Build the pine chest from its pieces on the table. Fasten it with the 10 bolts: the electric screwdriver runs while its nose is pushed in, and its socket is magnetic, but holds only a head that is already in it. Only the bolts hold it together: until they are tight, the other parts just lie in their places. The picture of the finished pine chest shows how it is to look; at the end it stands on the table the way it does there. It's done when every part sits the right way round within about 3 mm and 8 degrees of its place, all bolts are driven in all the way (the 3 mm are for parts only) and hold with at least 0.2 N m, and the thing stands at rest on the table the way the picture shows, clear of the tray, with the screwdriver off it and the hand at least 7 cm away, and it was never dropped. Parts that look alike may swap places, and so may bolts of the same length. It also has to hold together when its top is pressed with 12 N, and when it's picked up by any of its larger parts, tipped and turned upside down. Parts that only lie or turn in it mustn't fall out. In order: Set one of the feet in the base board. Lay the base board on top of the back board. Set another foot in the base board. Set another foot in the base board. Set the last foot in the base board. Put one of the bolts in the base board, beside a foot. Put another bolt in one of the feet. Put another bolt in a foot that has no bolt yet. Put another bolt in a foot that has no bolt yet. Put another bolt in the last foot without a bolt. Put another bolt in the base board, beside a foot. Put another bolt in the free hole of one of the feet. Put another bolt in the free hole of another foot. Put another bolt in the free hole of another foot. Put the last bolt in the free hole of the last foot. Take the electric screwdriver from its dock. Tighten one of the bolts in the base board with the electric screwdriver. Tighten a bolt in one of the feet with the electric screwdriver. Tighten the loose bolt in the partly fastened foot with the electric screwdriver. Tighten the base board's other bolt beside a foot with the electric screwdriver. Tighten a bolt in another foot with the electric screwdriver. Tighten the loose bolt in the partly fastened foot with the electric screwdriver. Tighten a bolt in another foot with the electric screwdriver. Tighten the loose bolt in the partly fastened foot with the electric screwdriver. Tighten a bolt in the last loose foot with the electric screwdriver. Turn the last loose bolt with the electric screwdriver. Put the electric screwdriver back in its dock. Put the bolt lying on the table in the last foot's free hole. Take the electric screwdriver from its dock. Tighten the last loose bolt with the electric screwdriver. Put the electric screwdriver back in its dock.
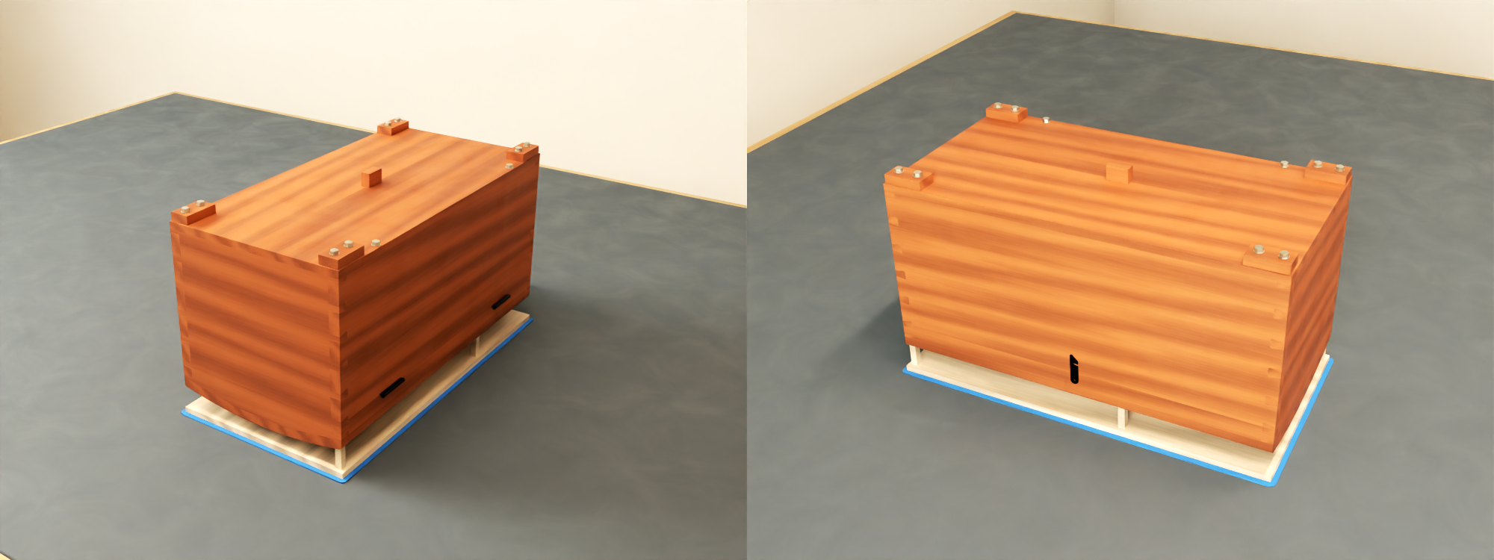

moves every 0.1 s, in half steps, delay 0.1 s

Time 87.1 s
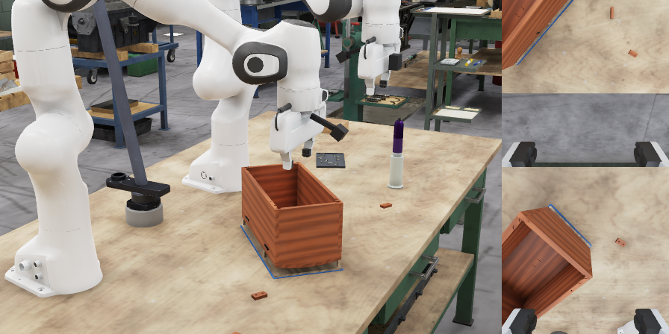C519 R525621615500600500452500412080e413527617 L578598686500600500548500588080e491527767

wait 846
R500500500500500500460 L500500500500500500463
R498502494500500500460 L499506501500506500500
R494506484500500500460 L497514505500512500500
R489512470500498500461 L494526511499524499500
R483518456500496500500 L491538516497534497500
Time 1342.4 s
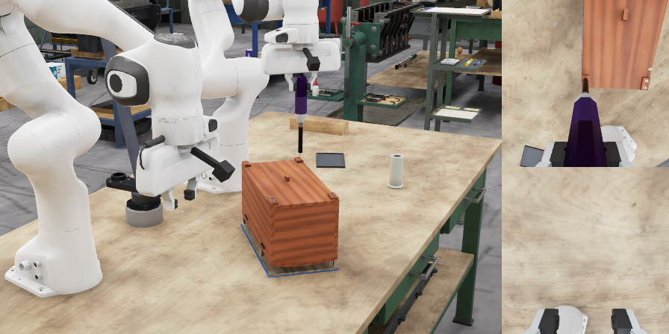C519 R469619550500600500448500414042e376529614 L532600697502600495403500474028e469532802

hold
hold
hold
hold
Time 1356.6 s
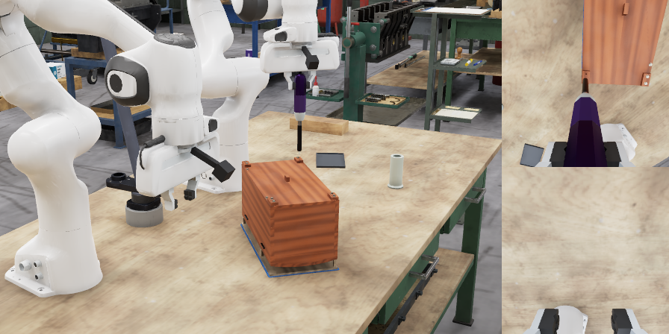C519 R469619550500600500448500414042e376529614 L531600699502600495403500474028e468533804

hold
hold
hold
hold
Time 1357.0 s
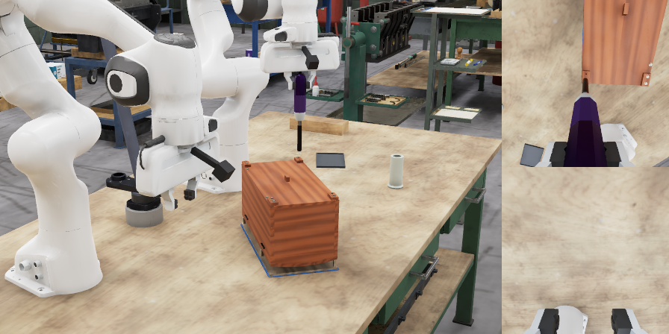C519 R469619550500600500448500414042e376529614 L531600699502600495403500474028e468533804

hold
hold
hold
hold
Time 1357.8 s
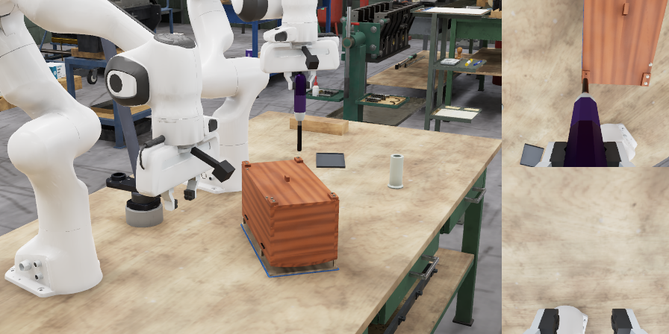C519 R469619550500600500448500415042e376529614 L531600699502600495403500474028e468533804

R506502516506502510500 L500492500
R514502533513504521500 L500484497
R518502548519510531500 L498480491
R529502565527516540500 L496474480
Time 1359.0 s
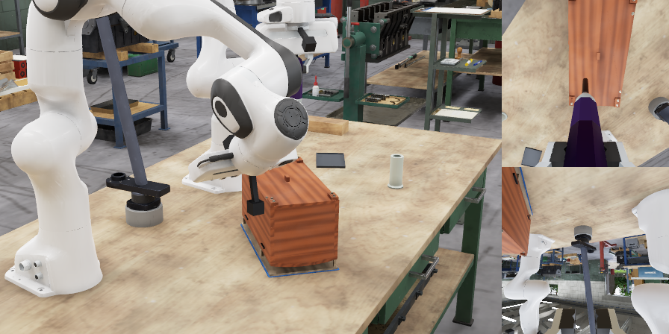C519 R491620598464550579409500459015e423531605 L527583668502600495404500474028e479526782

R558500607546568513500 L488472414
R559500605542572505500 L491478430
R559498603537576499500 L493482444
R557500600529580496500 L495486461
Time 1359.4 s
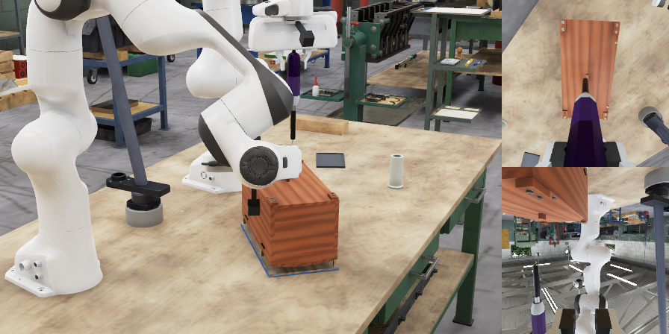C519 R504620620507522597400500508015e419529607 L524578653502600495403500474028e484526769

R554500594522580494500 L497490476
R549502582516572494500 L498494489
R543504569510562496500
R534504556506548498500
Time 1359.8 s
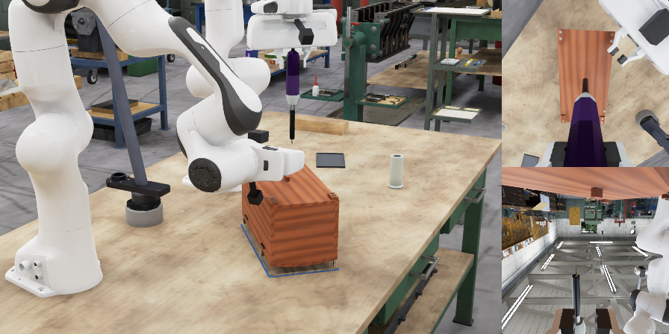C519 R515620638555508583416500555015e409527613 L524577649502600495403500474028e485526766

R526504544503534497500
R518504529500522500500
R513502518
R508500509500504500500
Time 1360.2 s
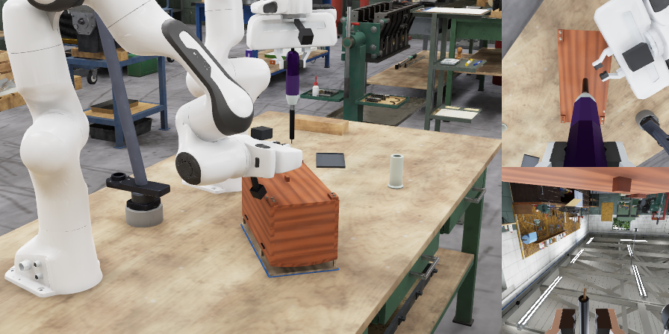C519 R519621645568507573427499568015e408526615 L524577650502600495403500474028e485526767

R504500504
R503500503
hold
hold
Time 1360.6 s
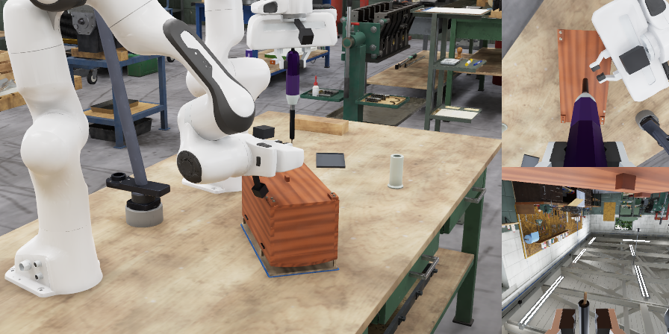C519 R520621645569506572427499569015e408527616 L524577650502600495403500474028e485526767

hold
hold
hold
hold
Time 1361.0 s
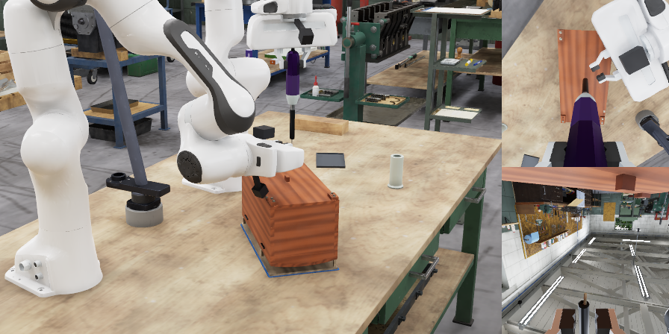C519 R520621645569506572427499569015e408527616 L524577650502600495403500474028e485526767

hold
hold
hold
hold
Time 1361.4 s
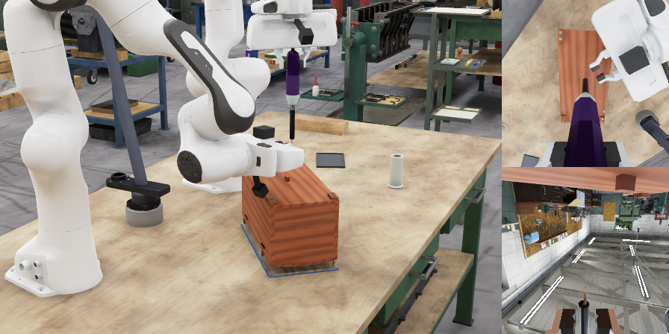C519 R520621645569506572427499569015e408527616 L524577650502600495403500474028e485526767

hold
hold
hold
hold
hold
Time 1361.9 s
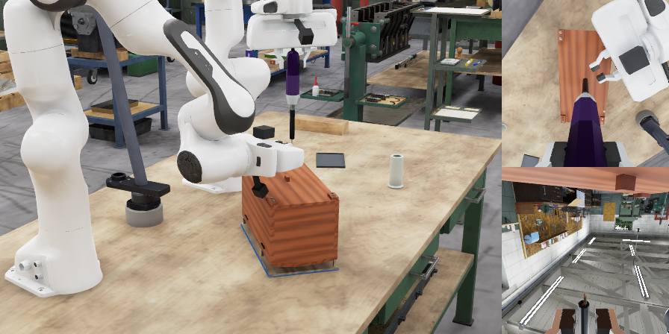C519 R520621645569506572427499569015e408527616 L524577650502600495403500474028e485526767

hold
hold
hold
hold
hold
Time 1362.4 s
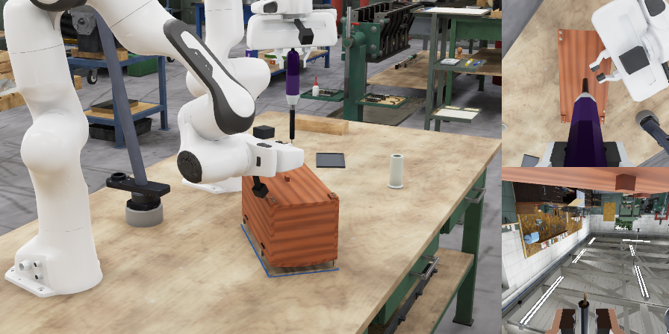C519 R520621645569506572427499569015e408527616 L524577650502600495403500474028e485526767

hold
hold
hold
hold
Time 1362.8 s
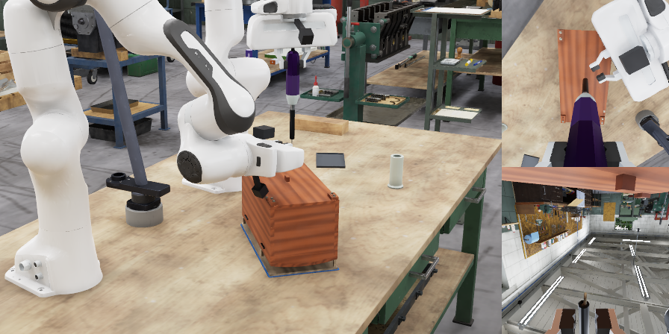C519 R520621645569506572427499569015e408527616 L524577650502600495403500474028e485526767

hold
hold
hold
hold
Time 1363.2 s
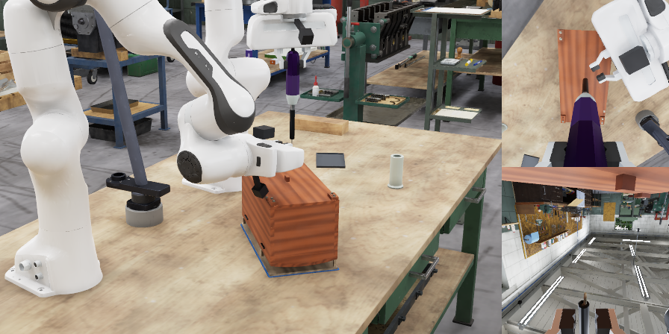C519 R520621645569506572427499569015e408527616 L524577650502600495403500474028e485526767

hold
hold
hold
hold
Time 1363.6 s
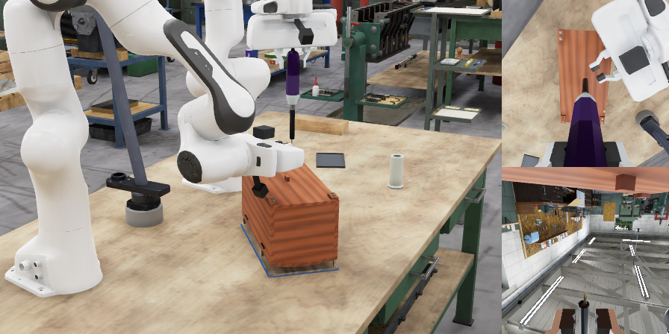C519 R520621645569506572427499569015e408527616 L524577650502600495403500474028e485526767

hold
hold
hold
hold
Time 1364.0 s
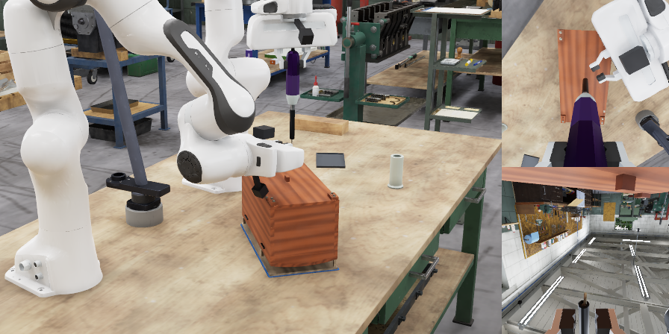C519 R520621645569506572427499569015e408527616 L524577650502600495403500474028e485526767

hold
hold
hold
hold
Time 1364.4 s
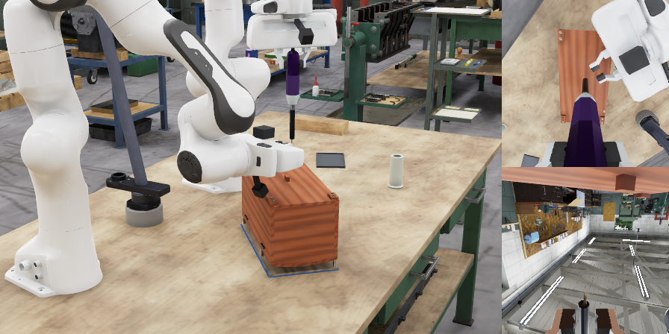C519 R520621645569506572427499569015e408527616 L524577650502600495403500474028e485526767

hold
hold
hold
hold
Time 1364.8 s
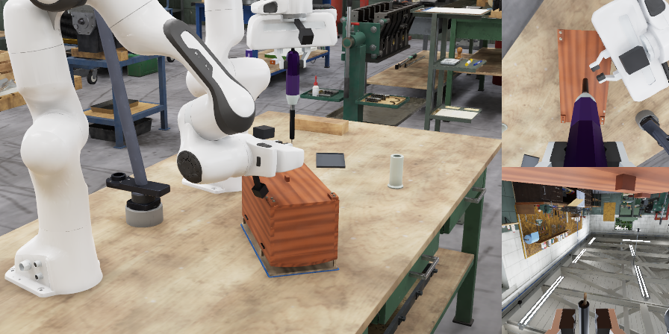C519 R520621645569506572427499569015e408527616 L524577650502600495403500474028e485526767

hold
hold
hold
hold
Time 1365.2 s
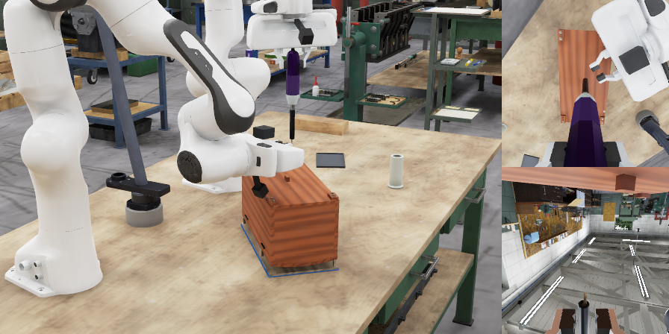C519 R520621645569506572427499569015e408527616 L524577650502600495403500474028e485526767

hold
hold
hold
hold
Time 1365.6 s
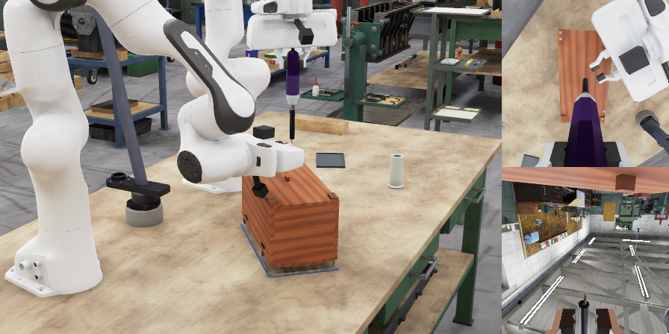C519 R520621645569506572427499569015e408527616 L524577650502600495403500474028e485526767

hold
hold
hold
hold
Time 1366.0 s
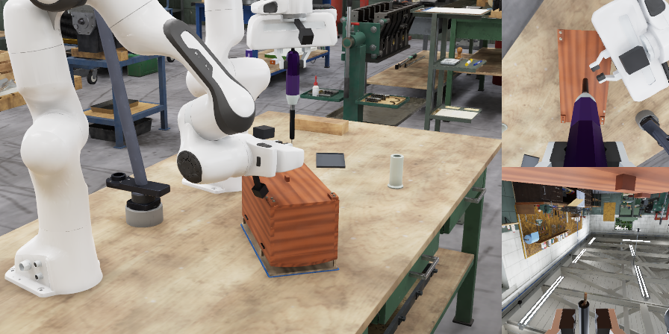C519 R520621645569506572427499569015e408527616 L524577650502600495403500474028e485526767

hold
hold
hold
hold
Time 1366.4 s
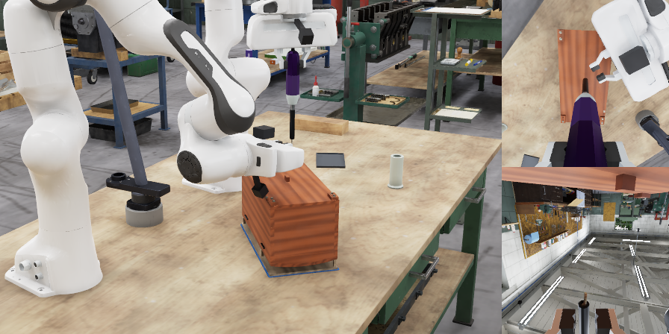C519 R520621645569506572427499569015e408527616 L524577650502600495403500474028e485526767

hold
hold
hold
hold
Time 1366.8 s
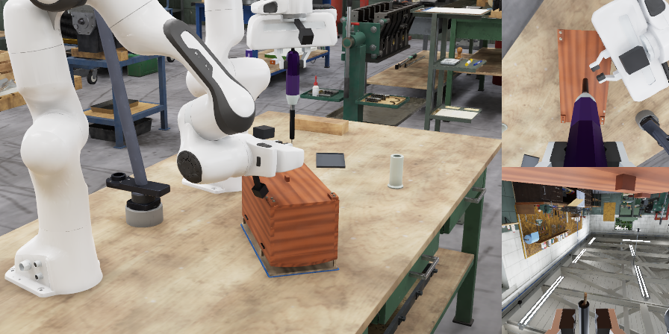C519 R520621645569506572427499569015e408527616 L524577650502600495403500474028e485526767

hold
hold
hold
hold
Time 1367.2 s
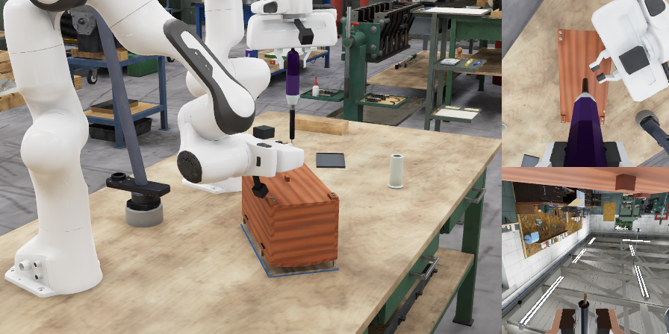C519 R520621645569506572427499569015e408527616 L524577650502600495403500474028e485526767

hold
hold
hold
hold
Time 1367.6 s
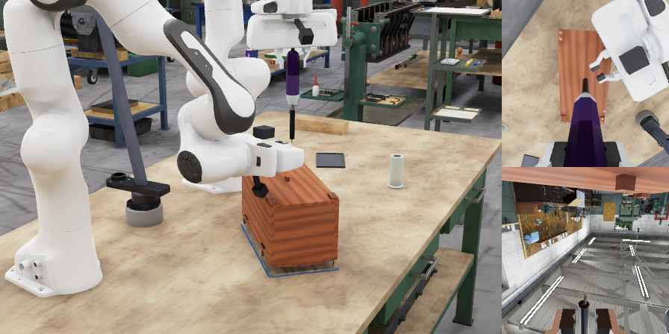C519 R520621645569506572427499569015e408527616 L524577650502600495403500474028e485526767

hold
hold
hold
hold
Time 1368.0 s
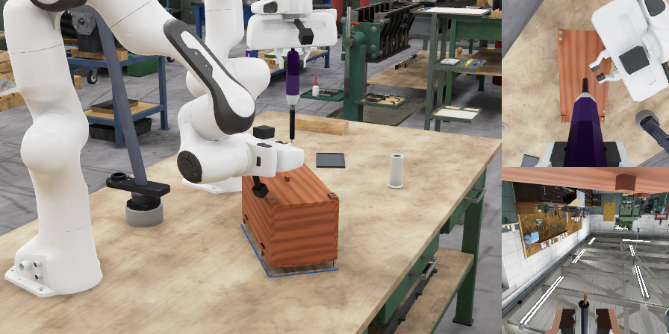C519 R520621645569506572427499569015e408527616 L524577650502600495403500474028e485526767

hold
hold
hold
hold
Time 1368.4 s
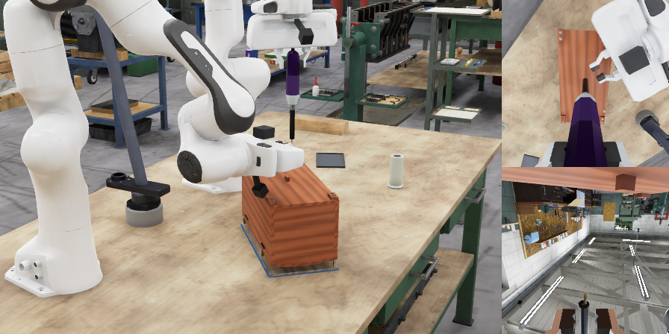C519 R520621645569506572427499569015e408527616 L524577650502600495403500474028e485526767

hold
hold
hold
hold
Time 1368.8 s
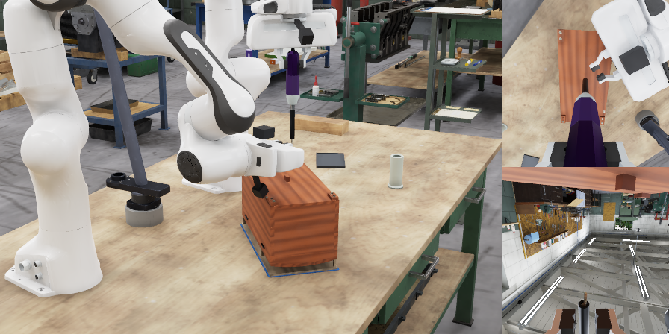C519 R520621645569506572427499569015e408527616 L524577650502600495403500474028e485526767

hold
hold
hold
hold
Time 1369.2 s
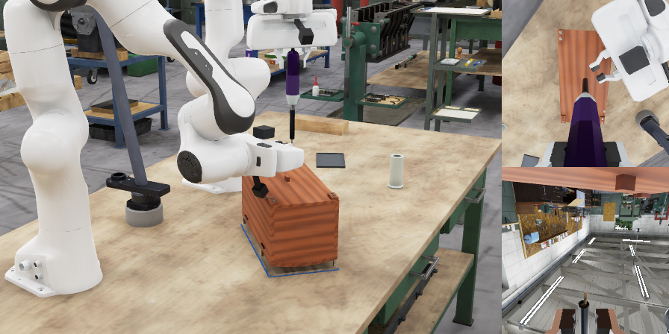C519 R520621645569506572427499569015e408527616 L524577650502600495403500474028e485526767

hold
hold
hold
hold
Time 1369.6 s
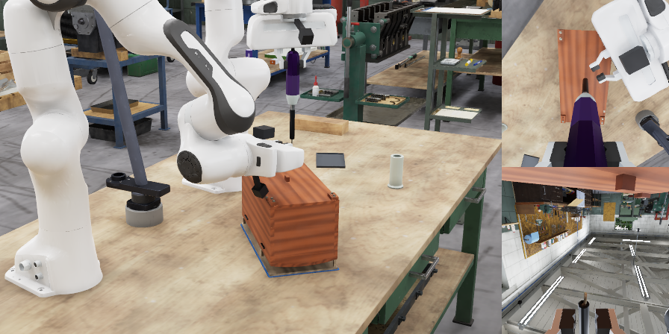C519 R520621645569506572427499569015e408527616 L524577650502600495403500474028e485526767

hold
hold
hold
hold
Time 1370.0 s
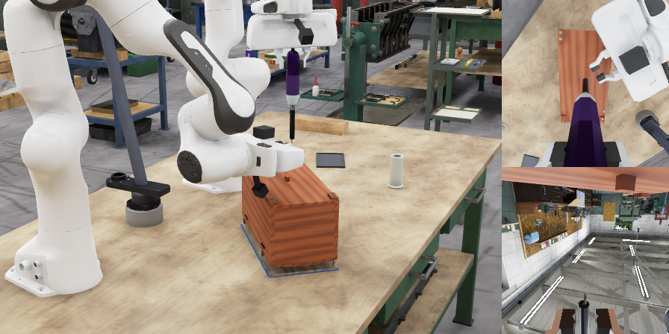C519 R520621645569506572427499569015e408527616 L524577650502600495403500474028e485526767

hold
hold
hold
hold
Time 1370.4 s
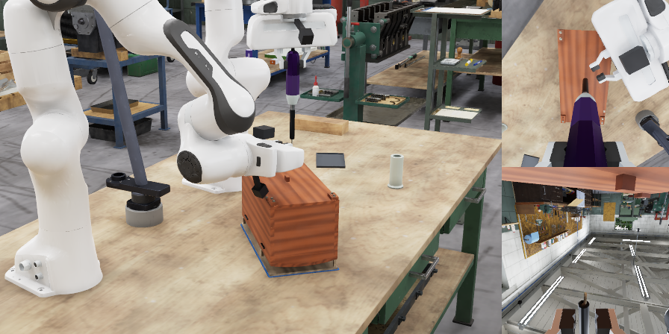C519 R520621645569506572427499569015e408527616 L524577650502600495403500474028e485526767

hold
hold
hold
hold
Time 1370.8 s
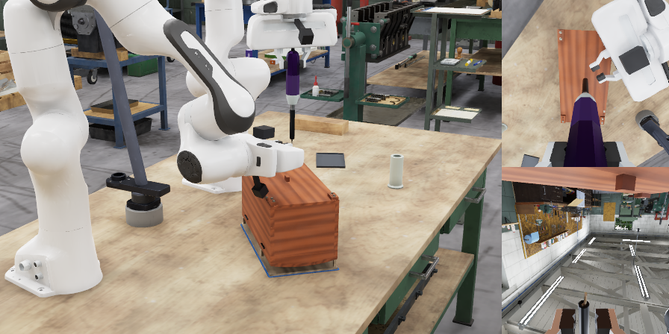C519 R520621645569506572427499569015e408527616 L524577650502600495403500474028e485526767

hold
hold
hold
hold
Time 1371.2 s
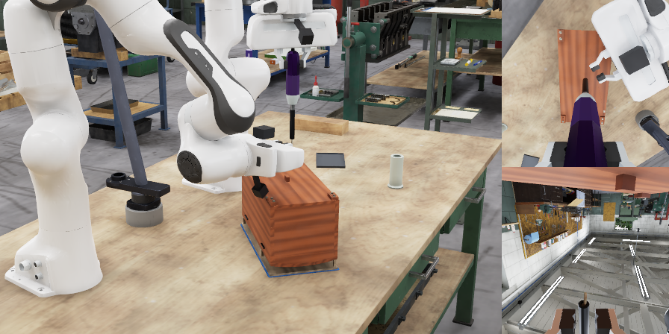C519 R520621645569506572427499569015e408527616 L524577650502600495403500474028e485526767

hold
hold
hold
hold
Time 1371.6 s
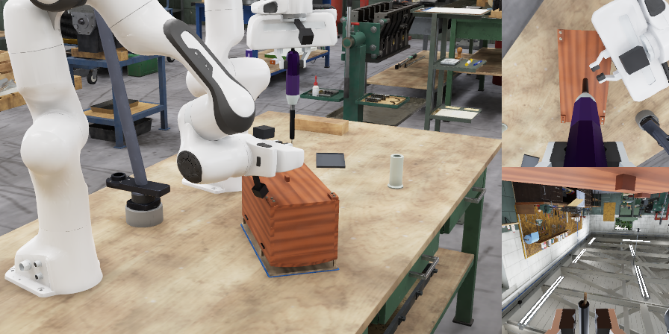C519 R520621645569506572427499569015e408527616 L524577650502600495403500474028e485526767

hold
hold
hold
hold
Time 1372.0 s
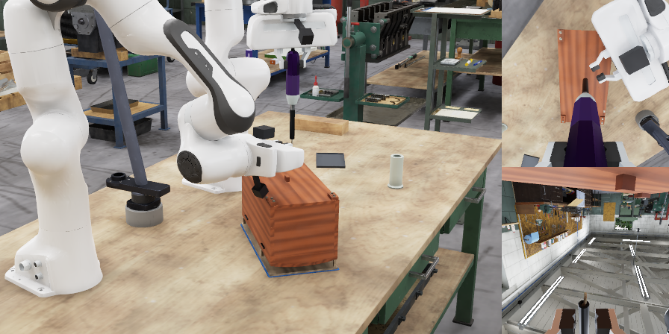C519 R520621645569506572427499569015e408527616 L524577650502600495403500474028e485526767

hold
hold
hold
hold
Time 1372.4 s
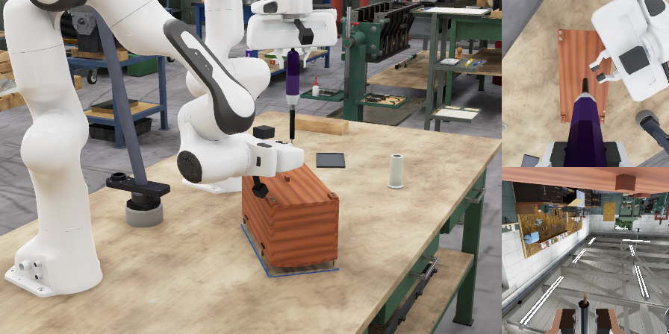C519 R520621645569506572427499569015e408527616 L524577650502600495403500474028e485526767

hold
hold
hold
hold
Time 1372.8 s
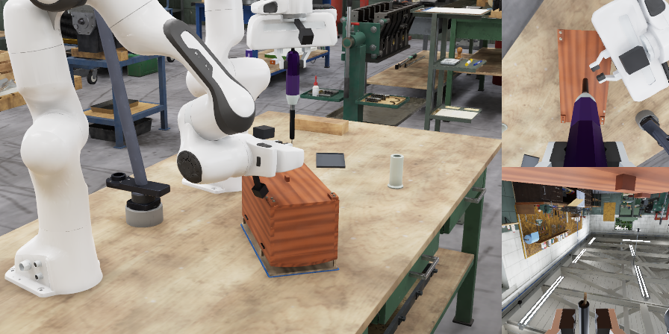C519 R520621645569506572427499569015e408527616 L524577650502600495403500474028e485526767

hold
hold
hold
hold
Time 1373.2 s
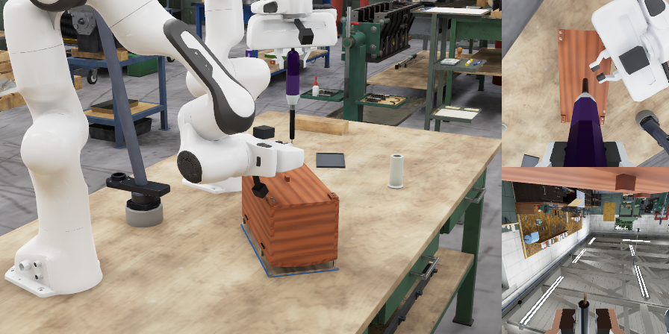C519 R520621645569506572427499569015e408527616 L524577650502600495403500474028e485526767

hold
hold
hold
hold
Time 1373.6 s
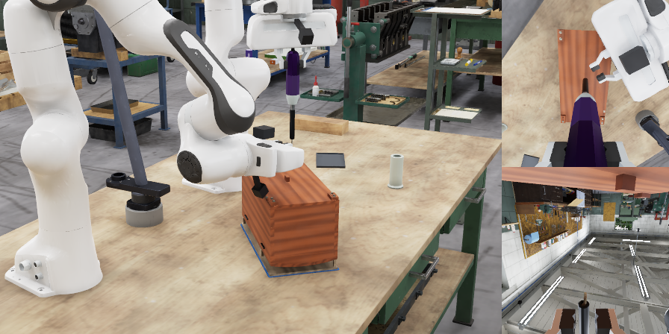C519 R520621645569506572427499569015e408527616 L524577650502600495403500474028e485526767

hold
hold
hold
hold
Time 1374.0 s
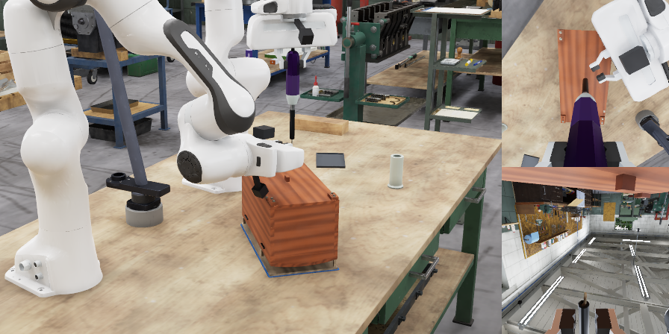C519 R520621645569506572427499569015e408527616 L524577650502600495403500474028e485526767

hold
hold
hold
hold
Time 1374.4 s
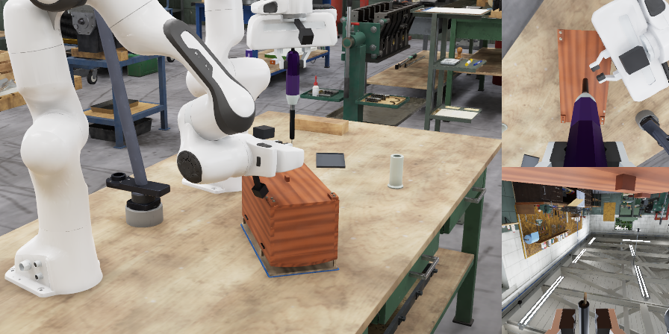C519 R520621645569506572427499569015e408527616 L524577650502600495403500474028e485526767

hold
hold
hold
hold
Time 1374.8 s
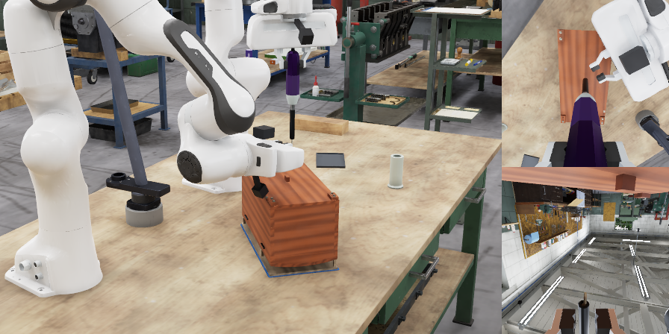C519 R520621645569506572427499569015e408527616 L524577650502600495403500474028e485526767

hold
hold
hold
hold
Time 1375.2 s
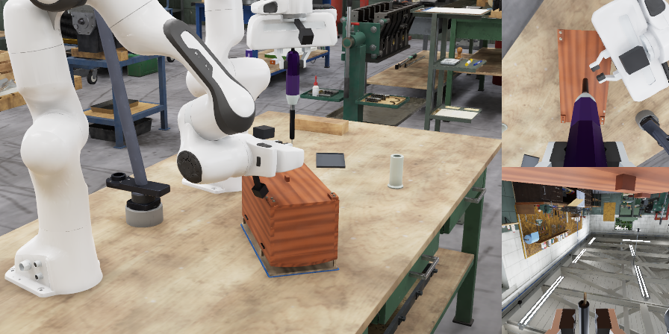C519 R520621645569506572427499569015e408527616 L524577650502600495403500474028e485526767

hold
hold
hold
hold
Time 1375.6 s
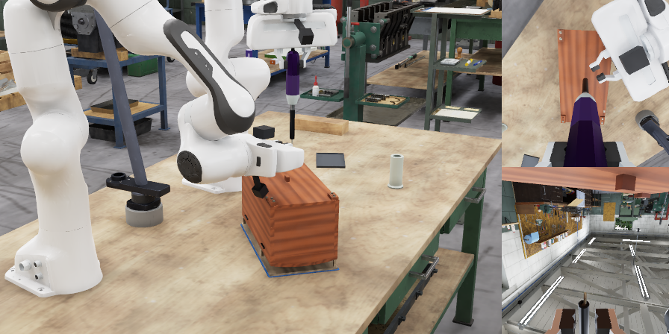C519 R520621645569506572427499569015e408527616 L524577650502600495403500474028e485526767

hold
hold
hold
hold
